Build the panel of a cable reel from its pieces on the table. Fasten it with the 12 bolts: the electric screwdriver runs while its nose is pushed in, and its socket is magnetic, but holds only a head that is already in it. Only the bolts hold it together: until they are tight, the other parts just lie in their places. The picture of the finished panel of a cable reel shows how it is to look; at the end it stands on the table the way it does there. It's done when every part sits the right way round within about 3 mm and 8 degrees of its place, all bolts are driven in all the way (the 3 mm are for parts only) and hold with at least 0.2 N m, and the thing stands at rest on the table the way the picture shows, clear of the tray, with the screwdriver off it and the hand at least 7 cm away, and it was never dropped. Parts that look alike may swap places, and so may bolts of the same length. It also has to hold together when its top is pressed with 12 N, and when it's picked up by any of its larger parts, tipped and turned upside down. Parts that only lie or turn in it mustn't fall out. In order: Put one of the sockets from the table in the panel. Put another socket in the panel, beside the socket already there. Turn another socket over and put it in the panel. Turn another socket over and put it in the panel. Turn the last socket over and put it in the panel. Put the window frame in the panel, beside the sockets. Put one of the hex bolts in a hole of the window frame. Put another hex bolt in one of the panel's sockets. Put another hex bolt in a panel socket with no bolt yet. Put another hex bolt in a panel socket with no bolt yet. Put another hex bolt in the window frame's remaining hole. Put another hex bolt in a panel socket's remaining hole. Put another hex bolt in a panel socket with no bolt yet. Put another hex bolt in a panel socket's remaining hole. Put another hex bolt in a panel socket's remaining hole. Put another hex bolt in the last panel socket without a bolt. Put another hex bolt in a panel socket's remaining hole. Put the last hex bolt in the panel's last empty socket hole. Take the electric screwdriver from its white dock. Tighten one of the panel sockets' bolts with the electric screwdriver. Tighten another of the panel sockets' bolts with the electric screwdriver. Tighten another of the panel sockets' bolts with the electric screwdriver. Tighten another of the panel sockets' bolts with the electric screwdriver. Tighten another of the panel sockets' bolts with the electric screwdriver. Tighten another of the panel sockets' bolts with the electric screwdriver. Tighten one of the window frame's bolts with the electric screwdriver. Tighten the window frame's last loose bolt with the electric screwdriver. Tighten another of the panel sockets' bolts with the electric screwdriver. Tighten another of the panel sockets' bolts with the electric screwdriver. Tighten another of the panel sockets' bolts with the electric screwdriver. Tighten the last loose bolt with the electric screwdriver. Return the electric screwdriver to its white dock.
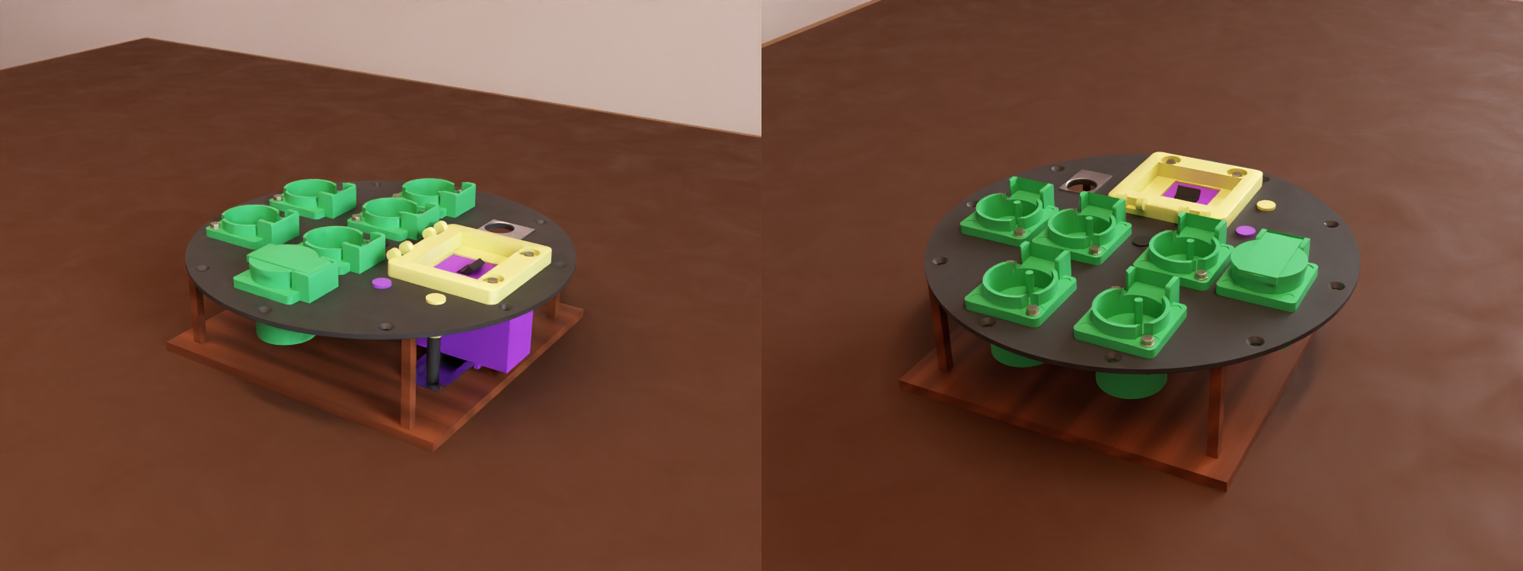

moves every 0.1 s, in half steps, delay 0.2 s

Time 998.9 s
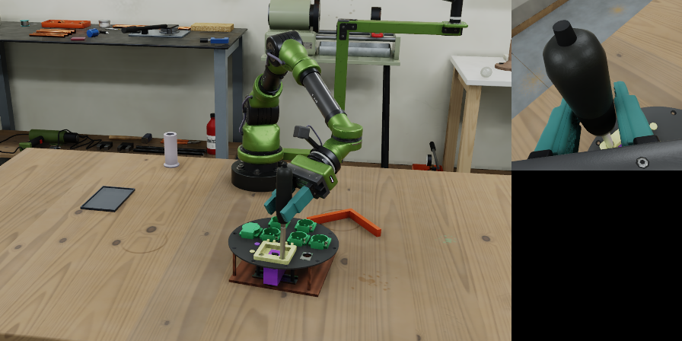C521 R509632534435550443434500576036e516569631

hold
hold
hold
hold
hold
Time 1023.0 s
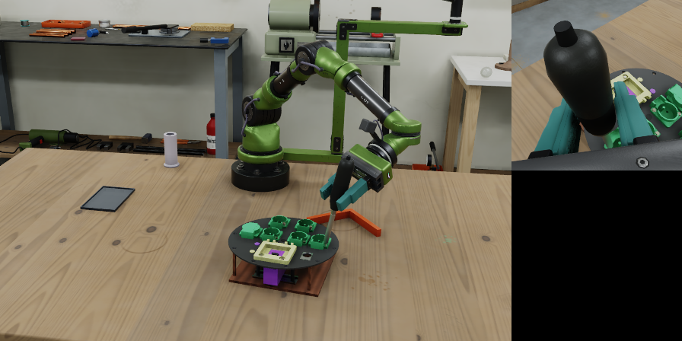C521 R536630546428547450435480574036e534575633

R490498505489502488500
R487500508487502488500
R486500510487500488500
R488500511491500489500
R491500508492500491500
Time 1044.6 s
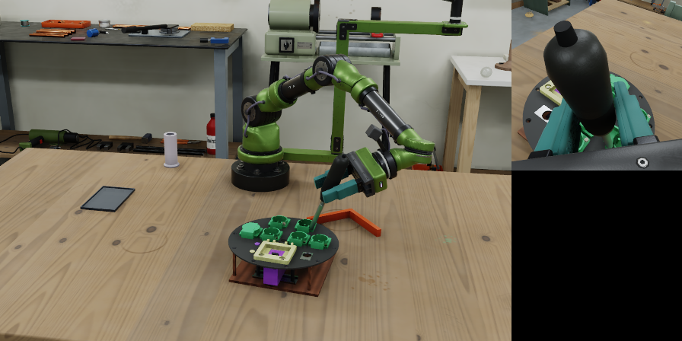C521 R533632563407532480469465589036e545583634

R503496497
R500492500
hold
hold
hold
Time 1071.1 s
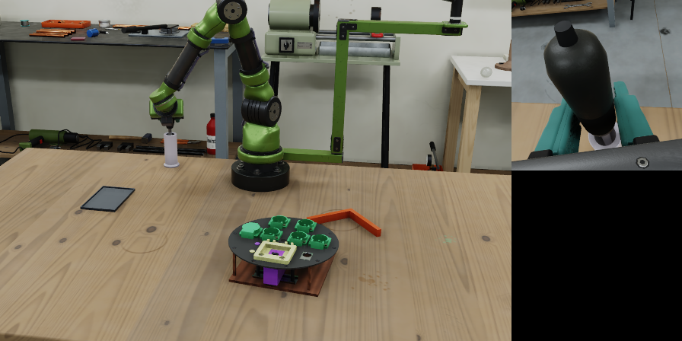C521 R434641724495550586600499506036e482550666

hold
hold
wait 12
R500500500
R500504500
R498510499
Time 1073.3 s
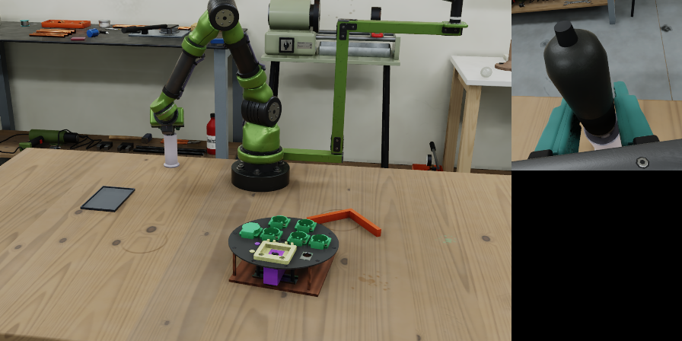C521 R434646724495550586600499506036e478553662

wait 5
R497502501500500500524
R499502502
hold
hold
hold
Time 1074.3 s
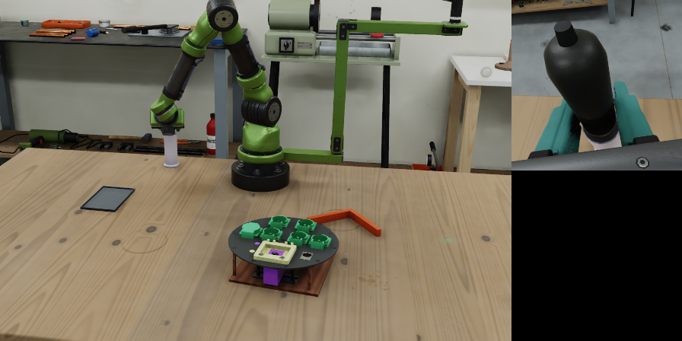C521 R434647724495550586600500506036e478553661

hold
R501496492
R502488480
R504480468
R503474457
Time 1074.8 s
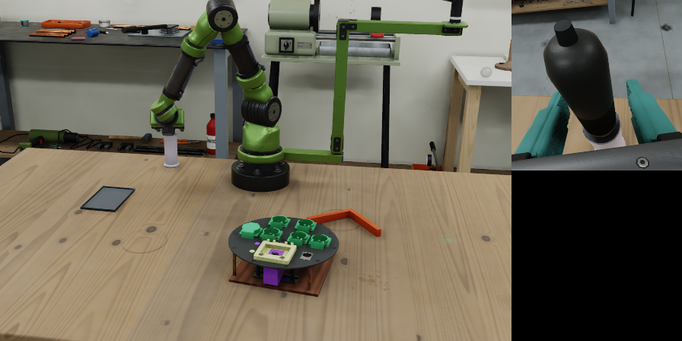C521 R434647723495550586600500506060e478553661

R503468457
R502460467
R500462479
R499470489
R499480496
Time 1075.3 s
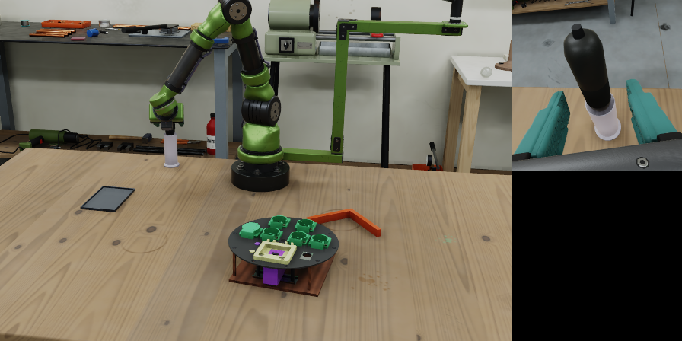C521 R435639713495551586600500506060e486549666

hold
hold
R500500500
hold
hold
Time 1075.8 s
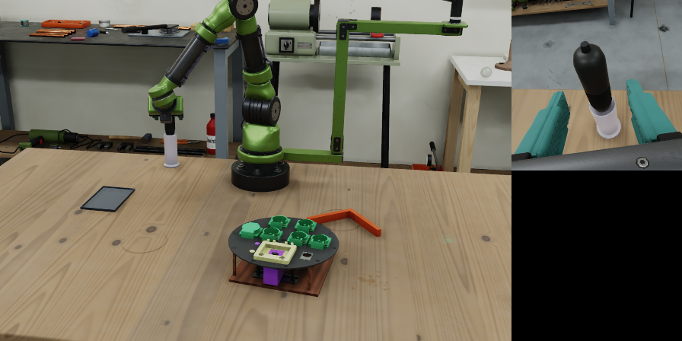C521 R435634712495550586600500506060e489547670

hold
hold
hold
hold
hold
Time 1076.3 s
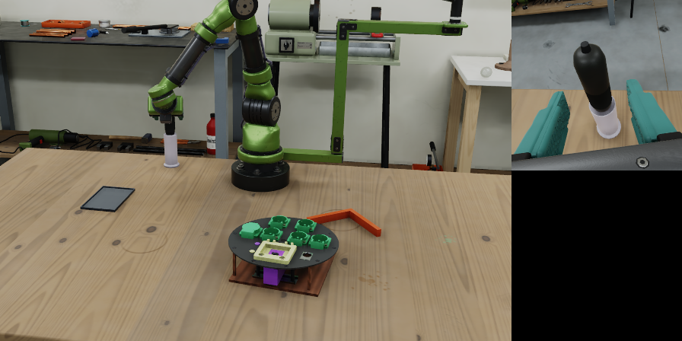C521 R435634712495550586600500506060e489548670

hold
hold
hold
hold
hold
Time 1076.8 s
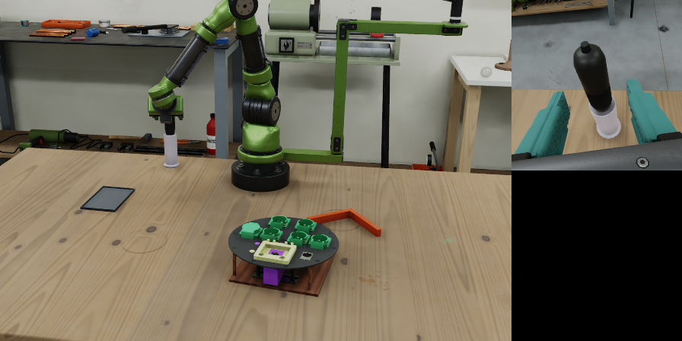C521 R435634712495550586600500506060e489548670

done
